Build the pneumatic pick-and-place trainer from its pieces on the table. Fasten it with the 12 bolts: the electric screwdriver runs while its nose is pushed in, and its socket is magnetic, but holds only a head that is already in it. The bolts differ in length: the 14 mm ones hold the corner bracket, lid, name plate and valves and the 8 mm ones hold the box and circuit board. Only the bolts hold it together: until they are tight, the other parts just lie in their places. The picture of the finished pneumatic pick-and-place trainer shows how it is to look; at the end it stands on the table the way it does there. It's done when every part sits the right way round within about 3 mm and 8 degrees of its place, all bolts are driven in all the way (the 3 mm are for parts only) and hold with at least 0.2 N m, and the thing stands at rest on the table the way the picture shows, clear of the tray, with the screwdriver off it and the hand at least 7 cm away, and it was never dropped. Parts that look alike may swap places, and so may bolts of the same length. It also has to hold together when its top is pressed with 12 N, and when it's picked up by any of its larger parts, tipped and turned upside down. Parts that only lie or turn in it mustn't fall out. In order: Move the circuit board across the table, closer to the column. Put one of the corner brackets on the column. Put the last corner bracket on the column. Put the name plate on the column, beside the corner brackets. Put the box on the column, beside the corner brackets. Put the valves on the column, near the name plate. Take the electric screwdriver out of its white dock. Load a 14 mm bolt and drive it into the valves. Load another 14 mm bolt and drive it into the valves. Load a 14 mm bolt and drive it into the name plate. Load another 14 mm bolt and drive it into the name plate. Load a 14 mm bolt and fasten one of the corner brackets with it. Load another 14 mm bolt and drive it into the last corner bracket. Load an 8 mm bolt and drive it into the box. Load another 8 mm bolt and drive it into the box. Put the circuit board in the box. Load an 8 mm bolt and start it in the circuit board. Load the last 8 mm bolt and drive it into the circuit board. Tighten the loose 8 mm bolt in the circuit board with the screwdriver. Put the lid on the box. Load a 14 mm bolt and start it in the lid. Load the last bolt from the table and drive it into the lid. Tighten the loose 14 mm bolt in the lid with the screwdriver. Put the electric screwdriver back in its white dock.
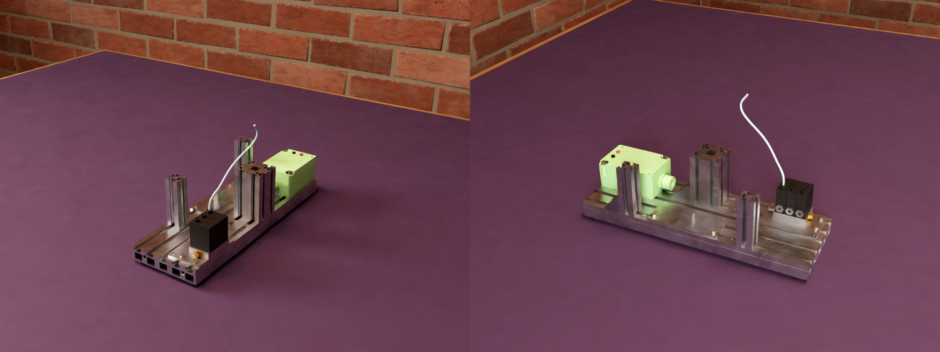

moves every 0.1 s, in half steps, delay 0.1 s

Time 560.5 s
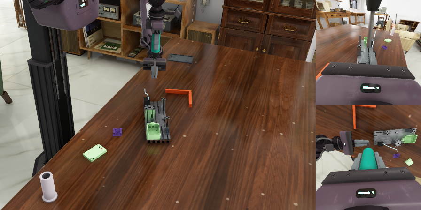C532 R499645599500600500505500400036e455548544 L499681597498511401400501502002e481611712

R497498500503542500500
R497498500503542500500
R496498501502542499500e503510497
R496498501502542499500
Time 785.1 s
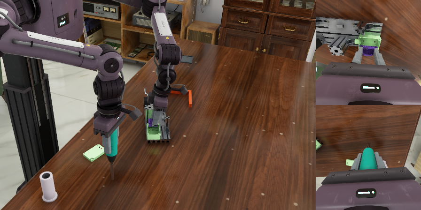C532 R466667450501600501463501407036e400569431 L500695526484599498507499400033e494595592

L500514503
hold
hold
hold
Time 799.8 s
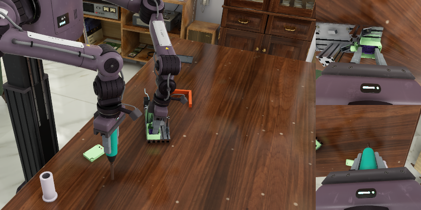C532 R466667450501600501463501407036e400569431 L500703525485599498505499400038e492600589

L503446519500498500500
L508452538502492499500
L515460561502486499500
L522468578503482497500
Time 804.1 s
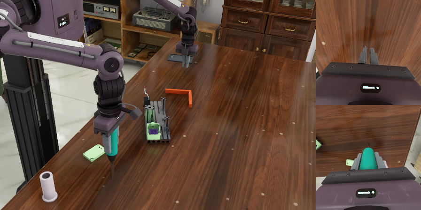C532 R466666451501600501463501407036e400570431 L542701666502600501593499464008e478591658

B498509500
B495520500
B493532500
B490541500
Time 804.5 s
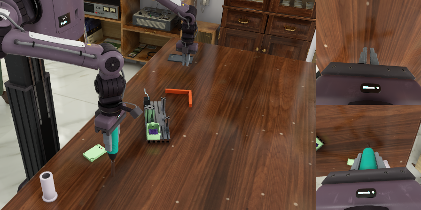C532 R467667455501600502463502407036e400570435 L543700671502600501593499463008e478591662

B489547500
B487552500
B487555499
B487554499
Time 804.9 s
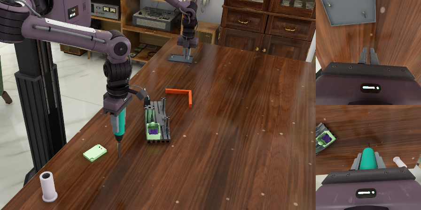C532 R470666479501600501463501407036e403570456 L546701695502600501593499464008e481591683

B488551500
B489547500
B490540500
B492531500
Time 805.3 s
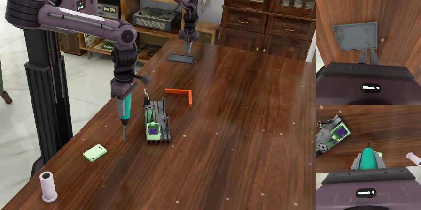C532 R473666502501600501463501407036e406570479 L549701717502600501593499463008e484591706

L496494495500500500500 B495521500
B498510500
hold
L496496495
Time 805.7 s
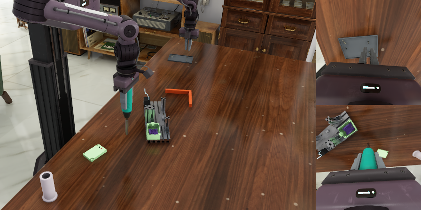C532 R474666510501600501463501407036e407570489 L550701725501600500593499463008e486591716

hold
hold
hold
hold
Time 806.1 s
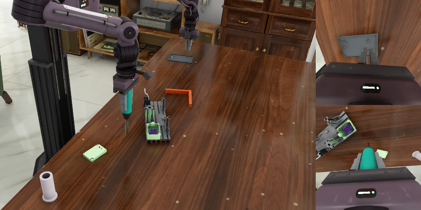C532 R474666509501600501463501407036e407570489 L550701724501600501593499463008e486591716

hold
hold
hold
hold
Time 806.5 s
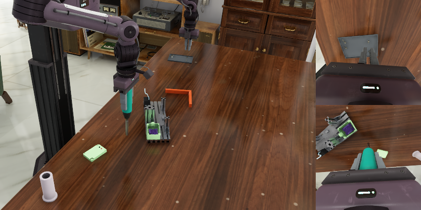C532 R474666509501600501463501407036e407570489 L550701725501600500593499463008e486591716

hold
hold
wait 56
L497500500
L497508500500502500500
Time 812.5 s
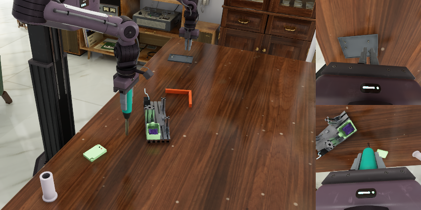C532 R474666509501600501463501407036e407570489 L550701725502600500593499463008e486591716

L496516498
L495526497500504500500
L494532500500506500500
L494526500500506500500
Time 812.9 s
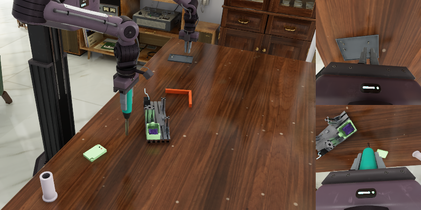C532 R474666509501600501463501407036e407570489 L550706724501600500592499461008e487593714

L497514500
hold
L497500500
hold
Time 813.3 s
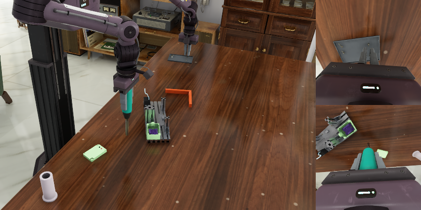C532 R474666509501600501463501407036e407570489 L550709724501600500591499459008e488596712

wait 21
L496500498
L497510500
L499518498
L497520497
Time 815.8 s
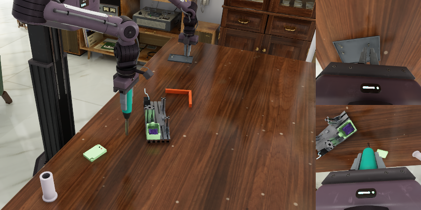C532 R474666509501600501463501407036e407570489 L550711725501600500591499459008e488597711

L497516497
L496512501
L497506500
hold
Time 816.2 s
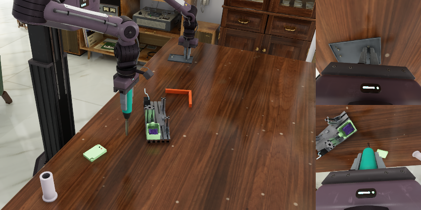C532 R474666509501600501463501407036e407570489 L550715724501600500591499459008e489601709

hold
L497498500500500500503
L497498500500500500503
L497498500500500500503
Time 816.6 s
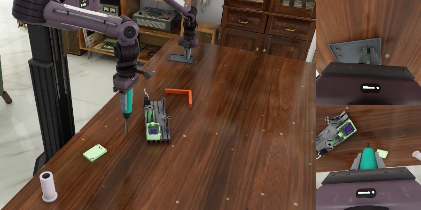C532 R474666509501600501463501407036e407570489 L550715724501600500591499459008e490601708

hold
L496500498502500499496
hold
hold
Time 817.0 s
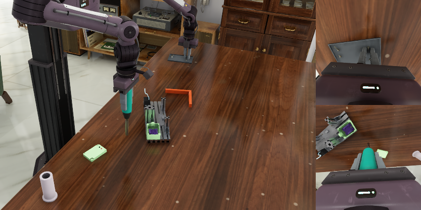C532 R474666509501600501463501407036e407570489 L550715724501600501591499459011e489601708

L497498503
L500498506
hold
hold
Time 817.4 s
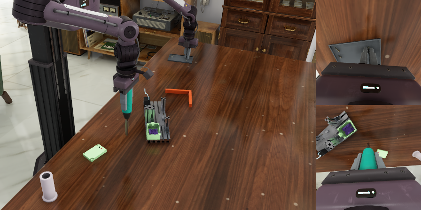C532 R474666509501600501463501407036e407570489 L550715725501600501591499459005e490601708

L497500500
L497502500
L497504500
hold
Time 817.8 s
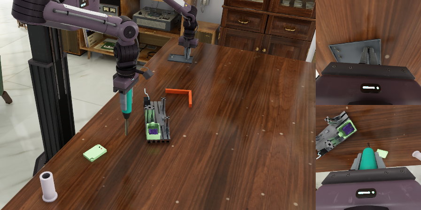C532 R474666509501600501463501407036e407570489 L550715725501600501591499459005e490602707

hold
L497504500500500500495
hold
hold
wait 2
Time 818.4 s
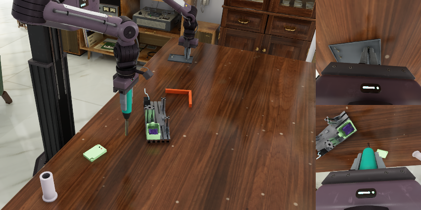C532 R474666509501600501463501407036e407570489 L550715725501600500591499459005e490602707

hold
L497504500
hold
hold
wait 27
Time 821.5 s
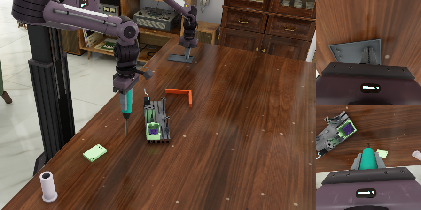C532 R474666509501600501463501407036e407570489 L550715725501600501591499459002e490602707

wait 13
R498492501 L497498500
R498480501 L496486498
R500462506 L494472490497506500500
R503442516 L484464472490518498500
R506426532e518460511 L474466448482534497500
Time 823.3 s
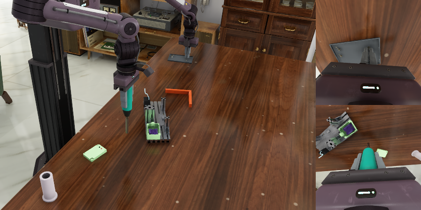C532 R474663509501600501463501407036e406569489 L550713724501600500591499458002e489599710

R512420548e527442519 L466470424473550497500
R515420558500502500500e533436527 L461476405469560495500
R518426564e536434533 L458480399468562490500
R519434571500502500500e540440537 L458480399466562485500
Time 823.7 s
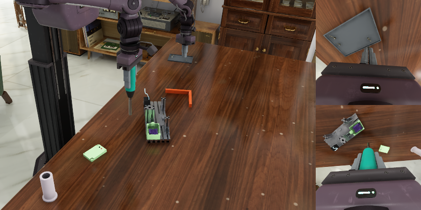C532 R477646519501600501462501408036e410558492 L543706709501598482570486430002e483591720

R521448582e548444543 L454480400466562479500
R523464591500502500500e554454548 L454480400466560476500
R525480594 L452480398467558473500
R525492594502502499500 L452480398467556471500
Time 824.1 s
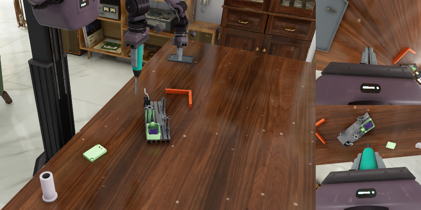C532 R482635537501600500461501408036e420546502 L534702686501591458528459413002e476588726

R523498591502502499500 L454478400466554466500
R521500592500502500500e562492554 L454478397466554463500
R523498594500502500500 L454478397466550461500
R525498597502502499500 L454478397465546456500e508506493
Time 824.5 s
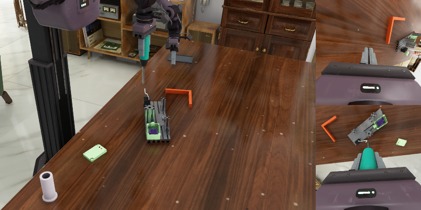C532 R488634558501600500459501409036e433544512 L524698664499577436478438425002e473589728

R527504596502502499500 L455476399465544453500
R527514593500502500500 L458476399468542451500
R526526589500502500500 L457478400467538449500
R522536581502502499500 L456476403467534446500
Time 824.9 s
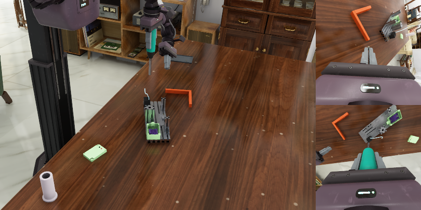C532 R495636580500600500458501409036e447545527 L515693641498559419434438456002e474591727

R515536566502502499500 L455476402467530444500
R509528550e527518550 L455476402466528442500
R505518533 L458474405465524441500
R502508517 L460476410469518445500e529542457
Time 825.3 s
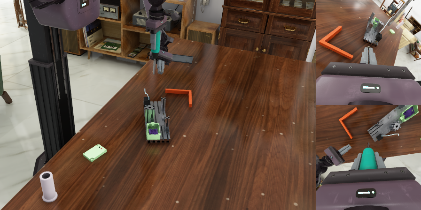C532 R499644596501600501456501410036e455550540 L506688619498538407406466489002e479598721

R500500506 L468482420477512454500
R497498500 L480488433484508469500
L488494455493504485500
L493498474
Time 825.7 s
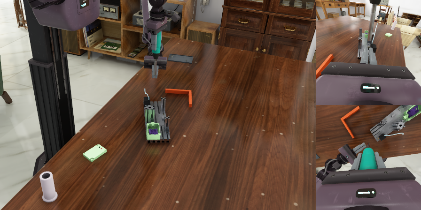C532 R500646598501600501456501410036e456551542 L500684602497521402400499502002e484606713

L498498489
L499496498
hold
hold
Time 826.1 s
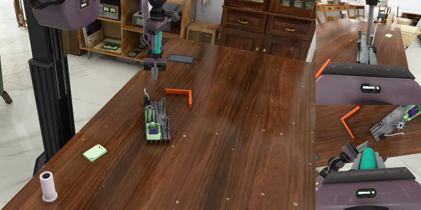C532 R500646598501600501456501410036e457551542 L499684598497520402400501503002e485607711

hold
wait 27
L499498496
L502496493
L503492495
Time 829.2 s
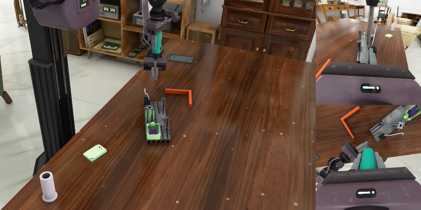C532 R500646598501600501456501410036e457551542 L499684598497520402400501503002e485607711

L500490497
L497492500
L497494500
L497496500
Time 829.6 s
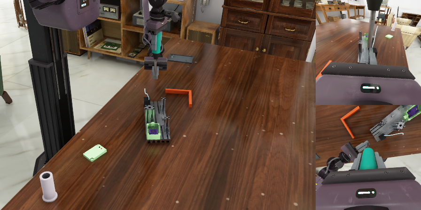C532 R500646598501600501456501410036e457551542 L500683597497520402400501503002e485607711

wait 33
R497496500 L497496500
hold
L498496501
hold
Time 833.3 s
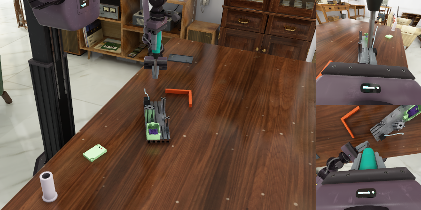C532 R500646598501600501456501410036e457551542 L500682598497520402400501503002e485606711

hold
L496498501
L494498500
L495498497
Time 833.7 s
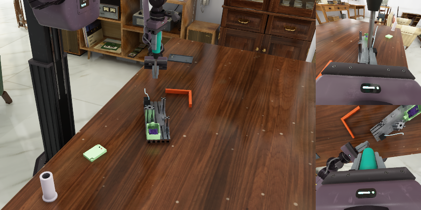C532 R500646598501600501456501410036e456551542 L500682598497520402400501503002e485606711

hold
L500498497
hold
L502496499
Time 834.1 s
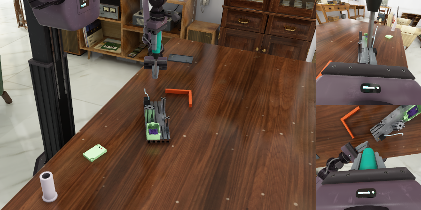C532 R500646598501600500456501410036e457551543 L500682598497520402400501503002e485606711

L500496500
L498496501
L496498501
L494498502
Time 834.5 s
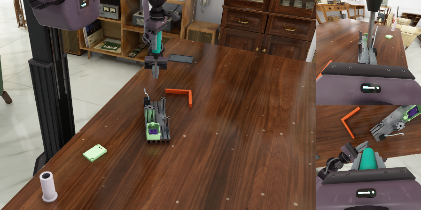C532 R500646598502600501456501410036e456551542 L500682598497520402400501503002e485606711

L494498500
L493498495
L495498494
L499496496
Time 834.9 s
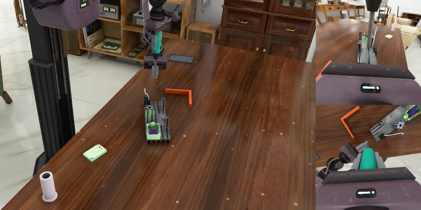C532 R500646598500600500456501410036e457551542 L500682598497520402400501503002e485606712

L502496496
L503496497
R496498501503486500500 L500498500
R496498501501468502500 L497498503
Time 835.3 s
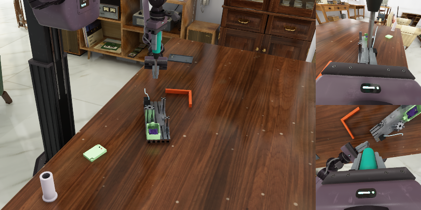C532 R500646598502600500458501409036e457551543 L500682598497520402400501503002e485606711

R496496501501460502500
R496496501501458502500
R496496501500458500500 L497498500
R496496501500458500500
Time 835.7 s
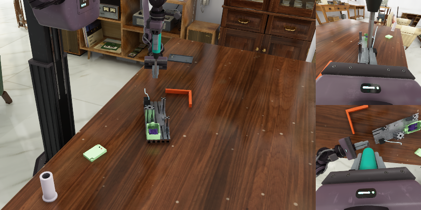C532 R500646599501600500487501401036e456549544 L500682598497520402400501503002e485606712

R496496498501458502500
R496498498501460502500e497486508
R496496498501460502500
R497496500501458502500
